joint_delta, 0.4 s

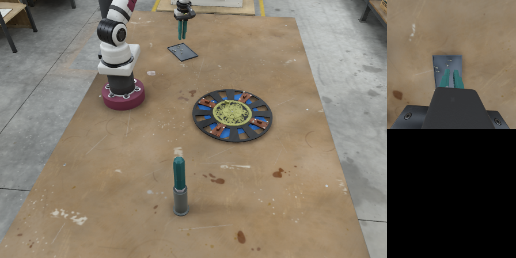R joints -64 47 85 -9 58 -76, 187 425 826, -9 2 -100, 87 49 -7, 10. Camera 385 -996 1563, -7 72 -69, 100 10 0

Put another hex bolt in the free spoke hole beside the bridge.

R501499521550489136501
